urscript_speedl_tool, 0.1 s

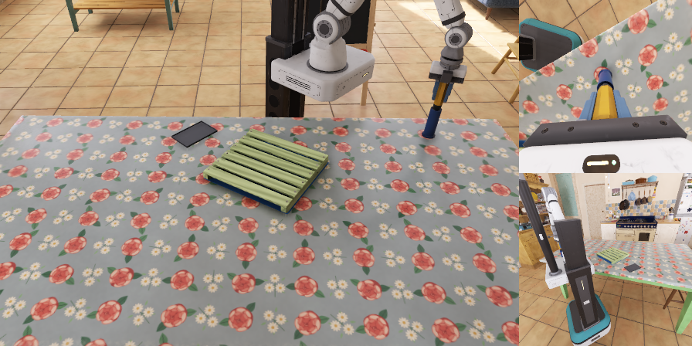R 635 751 1321, 1 100 1, 92 0 -38, 29. Base. Camera 1672, 0 64 77, 100 0 0

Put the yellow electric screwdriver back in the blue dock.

speedl(in_tool([0.000, 0.001, 0.010, 0.00, 0.00, 0.00]), a=5)
rq_move(235)
set_base([0.000, 0.000, 0.00])
